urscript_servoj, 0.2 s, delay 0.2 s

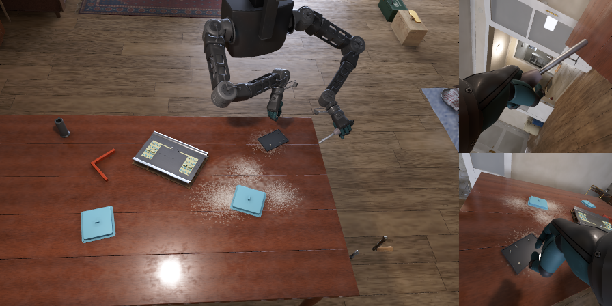R joints 71 15 -101 120 37 -115 158, 383 1 108, 22 18 -96, 63 -78 0, 3, tips 18 34 106, 19 60 108, 6 44 74, -10 40 66. L joints 55 58 -85 110 -17 -61 70, 615 282 121, 57 39 -72, -82 29 -50, 0, tips 36 -63 103, 20 -35 70, 6 -33 70, -9 -31 65. Torso joints 406. Base. Camera 1382 -779 1419, -53 28 -80, 36 93 8
servoj([1.2332, 0.2609, -1.7621, 2.0886, 0.6544, -2.0081, 2.7656]) # right
rq_move(248) # right
set_thumb([0.018, 0.034, 0.106]) # right
set_index([0.019, 0.060, 0.108]) # right
set_middle([0.006, 0.044, 0.074]) # right
set_ring([-0.010, 0.040, 0.066]) # right
servoj([0.9686, 1.0095, -1.4909, 1.9181, -0.2996, -1.0566, 1.2221]) # left
rq_move(255) # left
set_thumb([0.036, -0.063, 0.103]) # left
set_index([0.020, -0.035, 0.070]) # left
set_middle([0.006, -0.033, 0.070]) # left
set_ring([-0.009, -0.031, 0.065]) # left
set_torso([0.406])
set_base([0.000, 0.000, 0.0000])

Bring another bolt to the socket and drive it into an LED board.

servoj([1.1675, 0.2407, -1.8680, 1.9818, 0.5628, -1.8973, 2.7989]) # right
set_index([0.018, 0.060, 0.108]) # right
set_middle([0.006, 0.044, 0.075]) # right
servoj([0.9721, 1.0114, -1.4888, 1.9217, -0.2903, -1.0558, 1.2178]) # left
set_thumb([0.035, -0.064, 0.102]) # left
set_index([0.021, -0.045, 0.056]) # left
set_middle([0.005, -0.047, 0.061]) # left
set_ring([-0.011, -0.043, 0.051]) # left
set_torso([0.405])
set_base([0.000, 0.000, -0.0002])
